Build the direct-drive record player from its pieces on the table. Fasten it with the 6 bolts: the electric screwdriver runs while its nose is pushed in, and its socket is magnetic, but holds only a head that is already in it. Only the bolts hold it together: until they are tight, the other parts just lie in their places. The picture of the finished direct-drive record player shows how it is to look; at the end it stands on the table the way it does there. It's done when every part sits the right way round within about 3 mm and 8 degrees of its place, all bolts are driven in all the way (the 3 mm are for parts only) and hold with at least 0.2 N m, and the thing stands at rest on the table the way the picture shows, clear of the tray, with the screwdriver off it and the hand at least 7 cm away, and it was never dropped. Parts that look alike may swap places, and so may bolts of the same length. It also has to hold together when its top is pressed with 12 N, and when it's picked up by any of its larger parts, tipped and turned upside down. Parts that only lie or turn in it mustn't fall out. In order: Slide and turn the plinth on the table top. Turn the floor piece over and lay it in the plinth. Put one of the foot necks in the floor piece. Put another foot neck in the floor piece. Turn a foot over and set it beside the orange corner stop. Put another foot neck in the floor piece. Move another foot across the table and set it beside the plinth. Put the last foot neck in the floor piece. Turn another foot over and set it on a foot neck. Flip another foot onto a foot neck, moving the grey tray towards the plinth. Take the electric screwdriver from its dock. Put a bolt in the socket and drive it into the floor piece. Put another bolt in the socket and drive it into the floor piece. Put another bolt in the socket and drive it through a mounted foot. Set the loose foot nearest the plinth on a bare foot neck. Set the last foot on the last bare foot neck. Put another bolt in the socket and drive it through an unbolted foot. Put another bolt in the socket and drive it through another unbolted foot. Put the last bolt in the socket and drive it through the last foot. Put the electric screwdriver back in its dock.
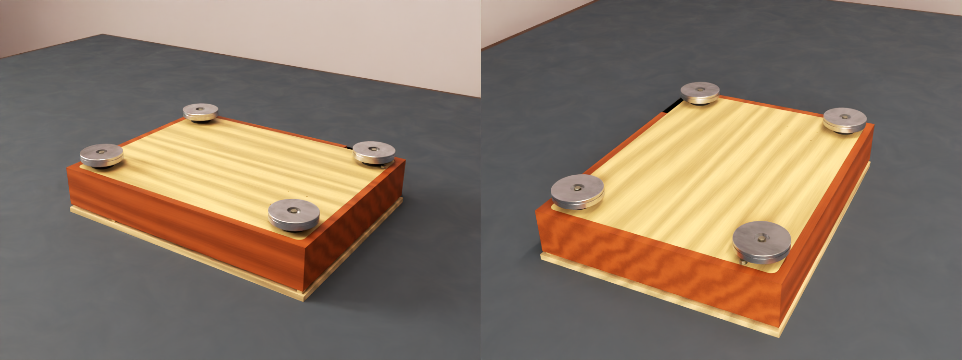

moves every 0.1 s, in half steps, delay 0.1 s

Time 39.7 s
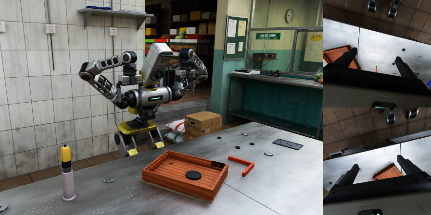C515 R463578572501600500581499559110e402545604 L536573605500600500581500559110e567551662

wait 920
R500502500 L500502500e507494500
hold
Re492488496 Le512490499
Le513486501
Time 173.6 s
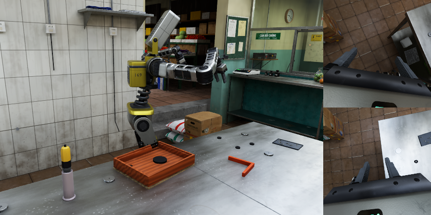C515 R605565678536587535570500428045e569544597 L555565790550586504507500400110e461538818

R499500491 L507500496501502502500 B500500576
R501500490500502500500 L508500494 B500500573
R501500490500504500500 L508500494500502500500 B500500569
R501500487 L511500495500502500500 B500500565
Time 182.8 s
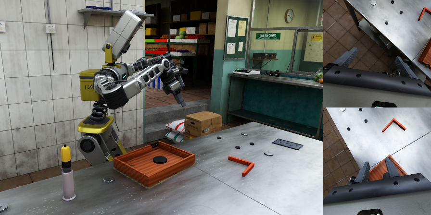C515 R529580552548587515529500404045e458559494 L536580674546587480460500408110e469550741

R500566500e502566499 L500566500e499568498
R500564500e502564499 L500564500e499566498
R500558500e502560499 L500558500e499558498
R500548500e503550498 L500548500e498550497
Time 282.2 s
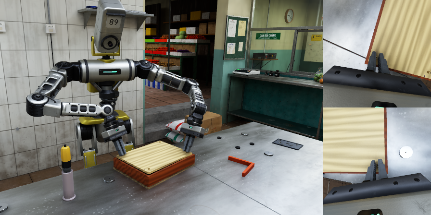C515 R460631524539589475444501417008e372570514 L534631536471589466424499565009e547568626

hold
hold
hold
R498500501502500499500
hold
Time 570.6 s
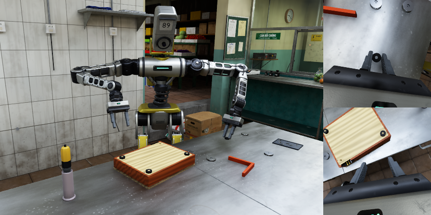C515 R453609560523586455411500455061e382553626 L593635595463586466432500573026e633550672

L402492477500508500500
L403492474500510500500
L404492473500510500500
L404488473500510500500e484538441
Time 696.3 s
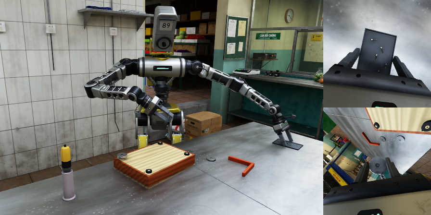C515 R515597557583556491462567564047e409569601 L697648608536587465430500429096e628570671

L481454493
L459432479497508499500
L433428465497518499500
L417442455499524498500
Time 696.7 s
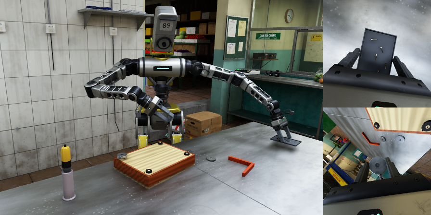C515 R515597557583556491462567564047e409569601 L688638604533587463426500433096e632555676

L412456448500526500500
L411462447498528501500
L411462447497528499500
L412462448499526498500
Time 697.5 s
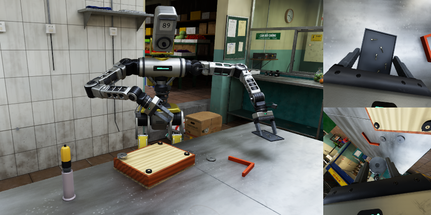C515 R515597557583556491462567564047e409569601 L649625583516587454405500467096e633549675

L406472464497526499500
L404474476497524499500
L401474485498522501500
L398476489498522501500
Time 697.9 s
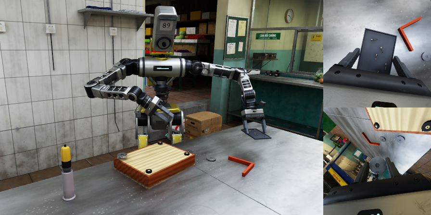C515 R515597557583556491462567564047e409569601 L628620577508587451401500485096e632554674

L398476492500522500500
L396474493500520500500
L396474493498520501500
L396474493498522501500
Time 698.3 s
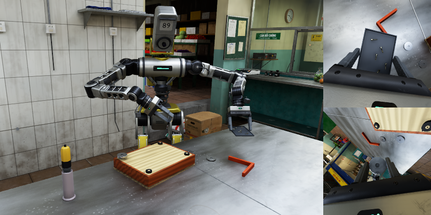C515 R515597557583556491462567564047e409569601 L606616576500587451400500501096e631563670

L397474494498522501500
L398472496498522501500
L402474498498522501500
L417476498498518501500
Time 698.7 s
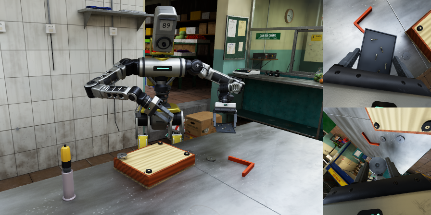C515 R515597557583556491462567564047e409569601 L584611575492587451402501517096e626573662

L436480498500512500500
L463486499500508500500
L486492500
hold
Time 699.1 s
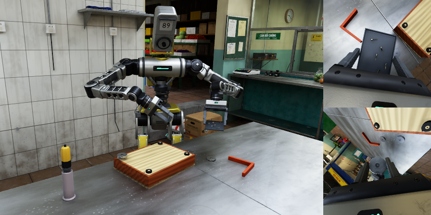C515 R515597557583556491462567564047e409569601 L575609574489587452403500524096e623577657

L501496502498500501500
hold
hold
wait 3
R498498501 L497494499 B500500496
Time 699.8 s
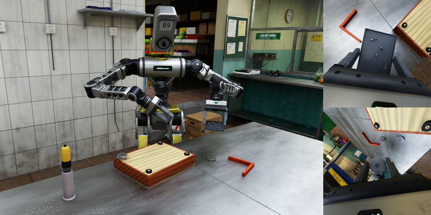C515 R515597557583556491462567564047e409569601 L575610574488587452403500524096e623577657

R491498501 L492494496500502500500 B500500489
R480498499500504500500 L482494491500504500500 B500500480
R470500498500508500500 L474494486498506501500 B500500470
R466500499499508498500 L470494484498508501500 B500500461
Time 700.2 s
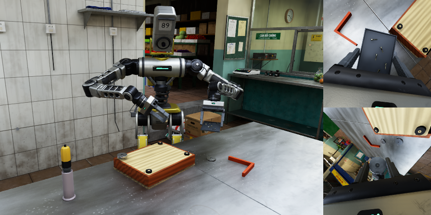C515 R505597556581556484468566567047e402568609 L566610568484587453405500532096e620580647

R467500501499508498500 L470494484499508498500 B500500454
R468500502500506500500 L469494487499508498500 B500500447
R469500504500506500500 L472492490498508501500 B500500440
R472498505500506500500 L473494492498506501500 B500500433
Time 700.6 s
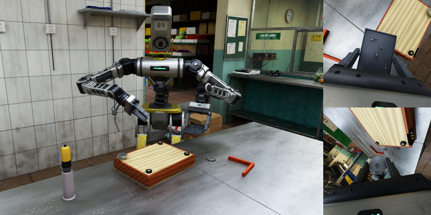C515 R478597559576556467483567572047e388567631 L541610557474587458415500552096e609582624

R476498507500506500500 L475494495498506501500 B500500428
R478500507500506500500 L476494497 B500500425
R484500506500504500500 L483494500500504500500 B500500422
R487498506500502500500 L487492502 B500500420
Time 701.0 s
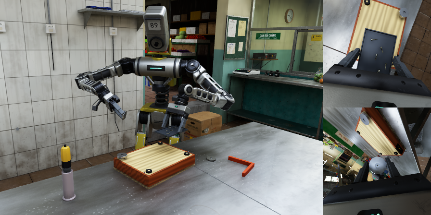C515 R448597569565556448503567574047e378566662 L507610551464587466431500573096e589584599

R492498506500502500500 L491492501498502501500 B500500419
R496500505 L494494502 B500500420
B500500421
L503494501 B500500423
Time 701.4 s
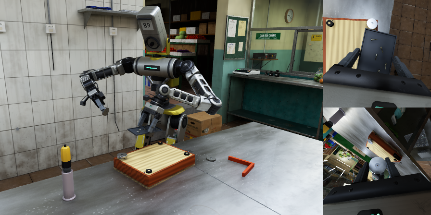C515 R422597587549556433521567571047e378566694 L475609554456587476452500588096e566584580

R505498497 L507494500 B500500427
R507498493500498500500 L513494498500498500500 B500500431
R510500491500496500500 L517494496500496500500 B500500437
R513500487500496500500 L518494495500496500500 B500500443
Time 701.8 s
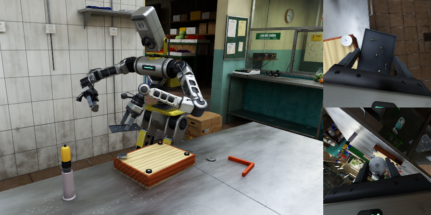C515 R406597604535556425535567566047e384566718 L451609562453587485470500595096e546584568

R515498483500494500500 L522494493501496502500 B500500450
R515498480500494500500 L527494489499494503500 B500500458
R516498477500494500500 L528494488498492501500 B500500466
R518500476500494500500 L529494485500492500500 B500500475
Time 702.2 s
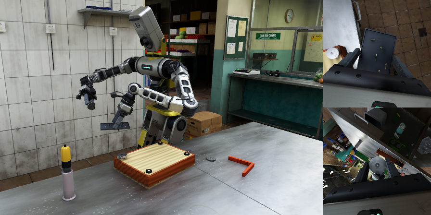C515 R400597613528556422541567562047e390567728 L441609567451587489479500598096e537582563

R519500475500492500500 L530494484500492500500 B500500484
R520500472500492500500 L533496485500492500500
R518498473498492501500 L533494485500492500500 B506500499
R515500480500494500500 L527494487500494500500 B518500500
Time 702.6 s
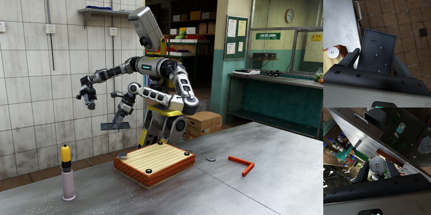C515 R401597610530555423539567563047e390569724 L444609565452587488475500597096e540579561

R508500487500496500500 L513496491 B531500500
R500502493 B543500500
R499500496 L502496499 B552500500
B559500500
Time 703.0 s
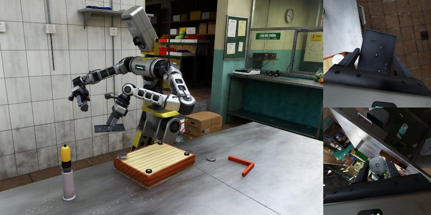C515 R388597598532556423538567564047e376569712 L432609554452587487474500597096e528577551

B561500500
B561500500
B557500500
B551500500
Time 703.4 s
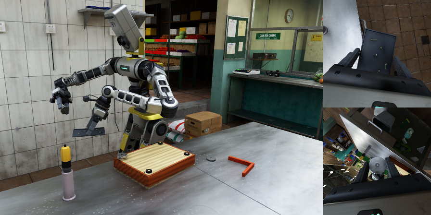C515 R366597582532556423538567564047e354569696 L410609538452587487474500597096e506577536

B542500500
B530500500
B517500500
L504492502499498503500
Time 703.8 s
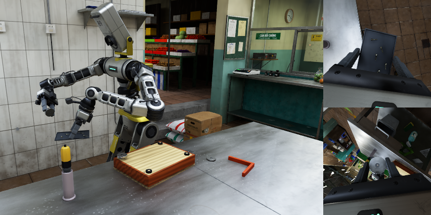C515 R354597574532556423538567564047e342569688 L398610530452587488474500597096e495577528

R504498502 L506492501 B500500504
R507498496500498500500 L511494498498498501500 B499500511
R511500488500496500500 L517494493500496500500 B500500517
R514500481500494500500 L522496490500494500500 B500500523
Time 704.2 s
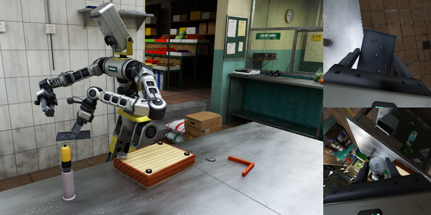C515 R358597570535556425535567566047e341569683 L404609528453587485469500595096e500576529

R515498483500494500500 L523494492 B501500529
R515498483500494500500 L524494493498496501500 B501500536
R516500484 L523494494500494500500 B500500541
R517500486500496500500 L523496494500494500500 B500500546
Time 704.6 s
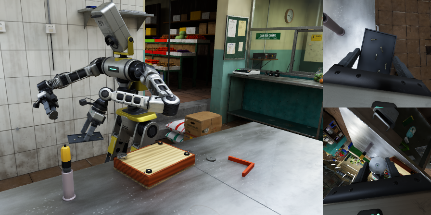C515 R370597557546556431525567570047e338570666 L421610522455587478456500590096e517572535

R515498487500494500500 L521494495498494501500 B500500551
R515498487500494500500 L522494497 B500500556
R517498489500496500500 L522494497500496500500 B500500561
R516498492498496501500 L522494500500496500500 B500500565
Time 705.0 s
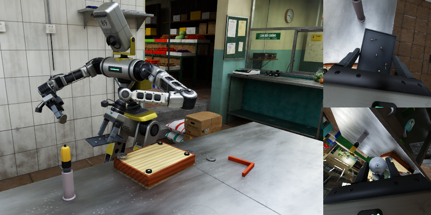C515 R390597541559556442510567574047e338570643 L447609518461587469439500579096e539567549

R514500493 L518496502500496500500 B500500569
R513500494500496500500 L516494502500496500500 B500500573
R513498494 L516494502500496500500e512470504 B500500576
R512498497500498500500 L514494503 B500500578
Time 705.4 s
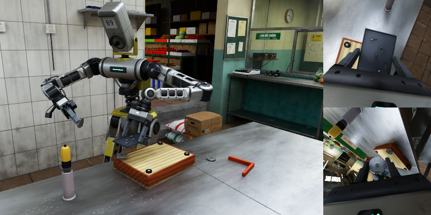C515 R417597528572556458491567574047e343570614 L478609520469587461421500561096e561561571

R512498499500498500500 L512496504500498500500 B500500580
R507500500 L509494503e506478501 B500500582
R507500500500498500500 L508494504497498499500 B500500583
R506498501 L506494506497498499500e504478502 B500500584
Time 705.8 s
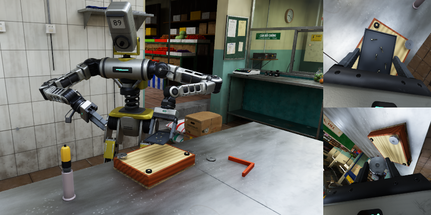C515 R449597523580556479472567569047e355571587 L510609530481587454408500539096e577557601

R504496499 L503494505500498500500e502484499 B500500584
Re502494499 B500500584
B500500584
B500500583
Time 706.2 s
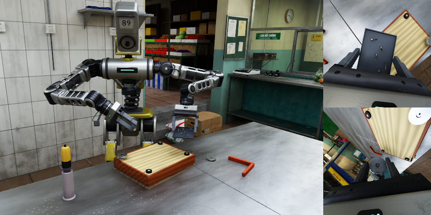C515 R481596525583556500455567559047e374570563 L538609549494587451401500513096e584554634

R497502502 L498496501 B500500581
R493500500 L496494498 B500500579
R492498498 L494494494499502498500 B500500576
R492498498499502498500 L493494493 B500500573
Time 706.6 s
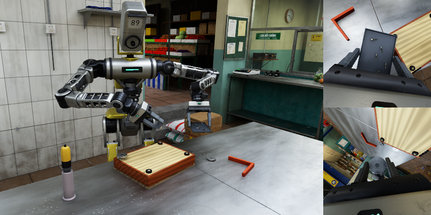C515 R507597535580556520442567547047e395570546 L558609571506587451401500489096e582556665

R491498497 L493494493498502501500 B500500570
R489500495500504500500 L492496491498502501500 B500500567
R488500493 L493494490500504500500 B500500563
R487500492500504500500 L494494487 B500500558
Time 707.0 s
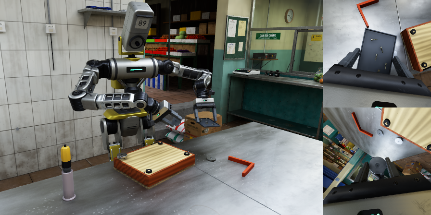C515 R527597547576556534435567535047e414570536 L569609592514587452404500471096e575560689

R484498491 L493494486500504500500 B500500553
R483498490500504500500 L490494482499504498500 B500500548
R484498487500504500500 L490494482499504498500 B500500543
R485500488500504500500 L492494481499504498500 B500500538
